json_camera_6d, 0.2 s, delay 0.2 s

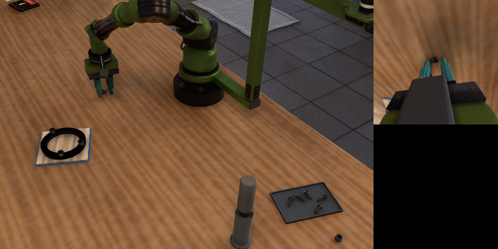R -267 -109 1378, -3 73 68, 91 -27 33, 27. Camera 802, 0 -78 -63
{"arm": {"position": [-0.267, -0.109, 1.378], "rotation": [-0.419, -0.631, 0.653, 0.907, -0.265, 0.326], "gripper": 0.027}}

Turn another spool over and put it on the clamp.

{"arm": {"position": [-0.267, -0.105, 1.379], "rotation": [-0.419, -0.682, 0.600, 0.906, -0.268, 0.329], "gripper": 0.027}}
